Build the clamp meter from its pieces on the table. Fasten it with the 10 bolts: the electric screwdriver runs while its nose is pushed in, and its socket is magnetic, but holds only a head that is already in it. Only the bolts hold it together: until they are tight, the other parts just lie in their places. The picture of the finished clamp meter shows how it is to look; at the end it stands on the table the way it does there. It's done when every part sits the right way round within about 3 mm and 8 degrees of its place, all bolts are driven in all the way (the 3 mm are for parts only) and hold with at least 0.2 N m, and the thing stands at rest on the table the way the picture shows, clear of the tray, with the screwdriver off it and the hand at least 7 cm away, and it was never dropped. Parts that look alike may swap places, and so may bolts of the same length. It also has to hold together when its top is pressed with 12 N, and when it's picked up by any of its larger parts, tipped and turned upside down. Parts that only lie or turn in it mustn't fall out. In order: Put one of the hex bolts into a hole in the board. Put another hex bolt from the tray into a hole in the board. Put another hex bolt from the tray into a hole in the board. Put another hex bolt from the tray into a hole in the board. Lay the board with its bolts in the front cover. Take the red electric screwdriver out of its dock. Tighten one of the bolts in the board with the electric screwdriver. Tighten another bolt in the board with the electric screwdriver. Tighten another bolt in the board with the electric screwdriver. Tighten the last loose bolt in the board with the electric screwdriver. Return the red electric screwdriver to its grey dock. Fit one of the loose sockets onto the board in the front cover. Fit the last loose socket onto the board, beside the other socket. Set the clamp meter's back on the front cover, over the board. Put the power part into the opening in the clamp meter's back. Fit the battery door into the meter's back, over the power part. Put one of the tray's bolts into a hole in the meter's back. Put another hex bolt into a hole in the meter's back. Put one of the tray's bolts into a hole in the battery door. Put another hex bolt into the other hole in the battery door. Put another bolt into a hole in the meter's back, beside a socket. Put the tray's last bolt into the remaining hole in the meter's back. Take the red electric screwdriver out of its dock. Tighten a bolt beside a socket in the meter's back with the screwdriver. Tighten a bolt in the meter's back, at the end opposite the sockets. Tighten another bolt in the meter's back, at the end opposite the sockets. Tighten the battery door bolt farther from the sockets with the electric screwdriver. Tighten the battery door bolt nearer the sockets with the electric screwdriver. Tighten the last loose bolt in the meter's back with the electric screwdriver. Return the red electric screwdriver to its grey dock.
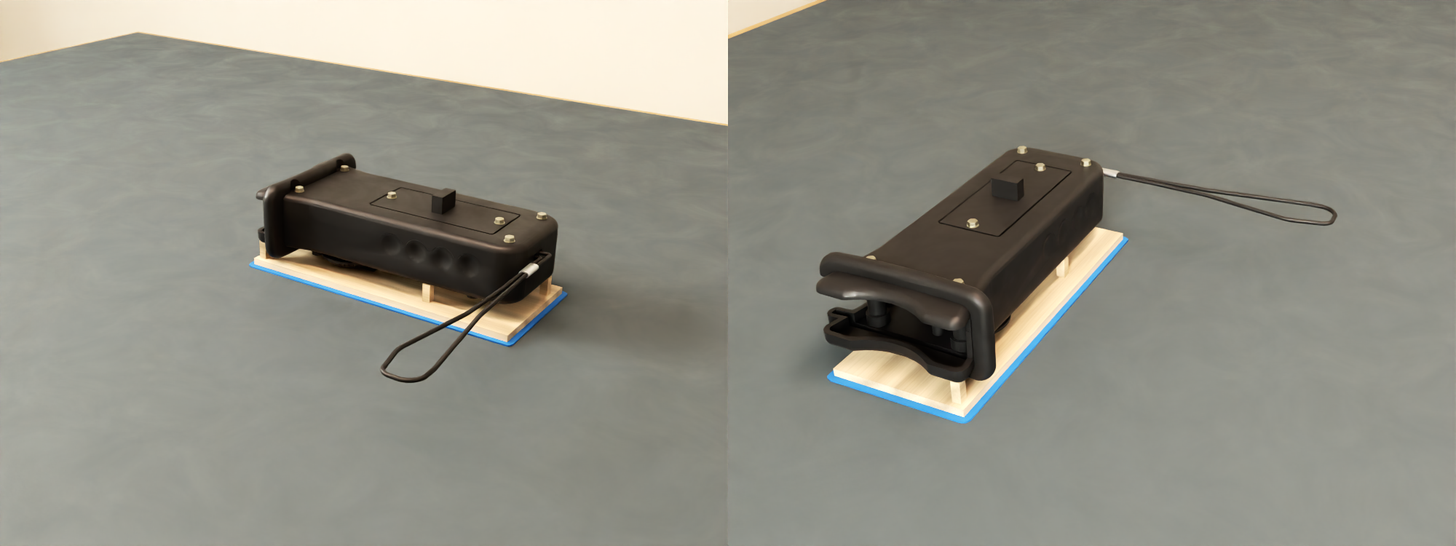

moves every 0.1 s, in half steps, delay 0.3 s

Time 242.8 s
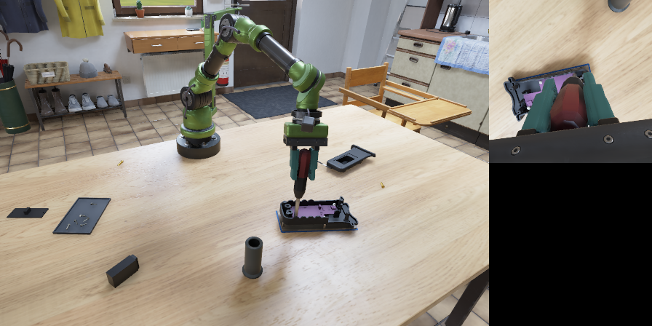C531 R538606404501596471400500497032e494533483

R500502500
R500504500
R500506500
R500508500
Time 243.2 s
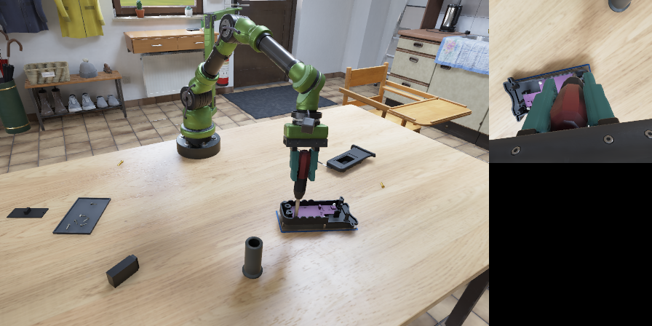C531 R538606404501596471400500497032e494534483

R500508500
R500508500
R500510500
hold
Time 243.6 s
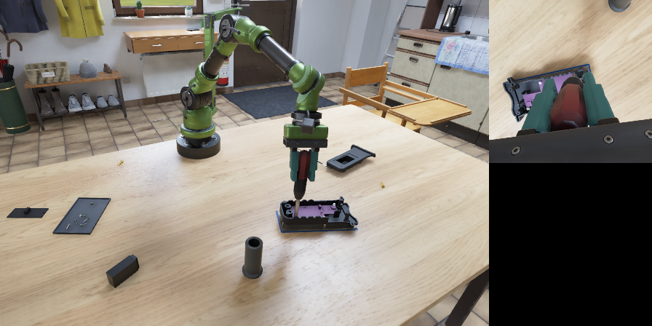C531 R538607404501596472400501496032e494534483

hold
hold
R498508500
hold
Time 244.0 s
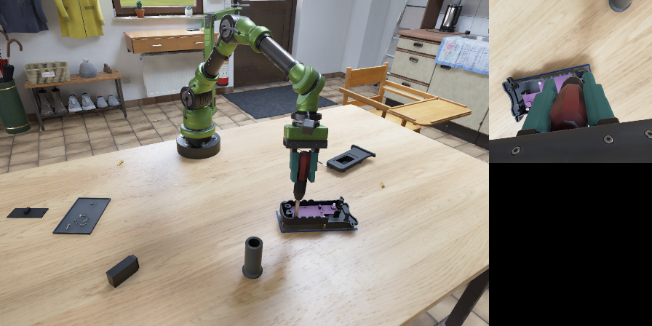C531 R538607404502596472400500496032e494534483

hold
R500508502
hold
R500508500
hold
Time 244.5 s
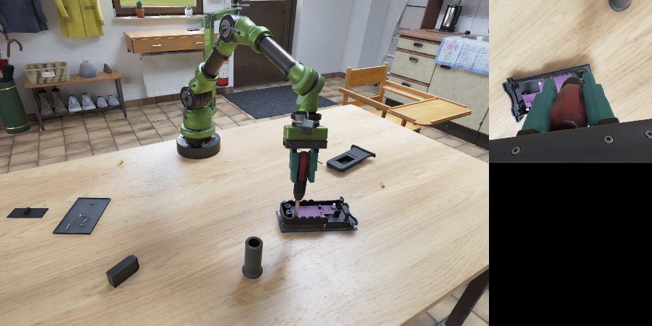C531 R538607404502596471400501496032e494534483

hold
R500510500
hold
R500510502
hold
R502510500
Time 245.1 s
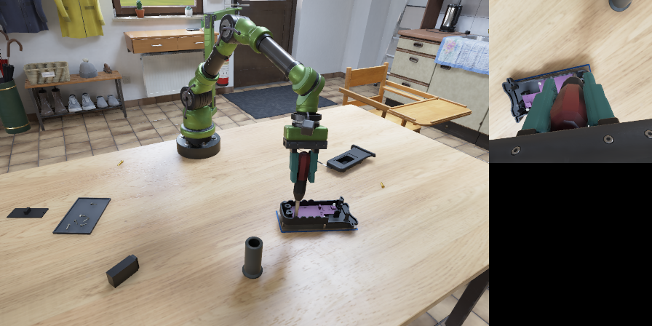C531 R538608404501596472400500497032e494534483

hold
R500510500
R500512500
hold
hold
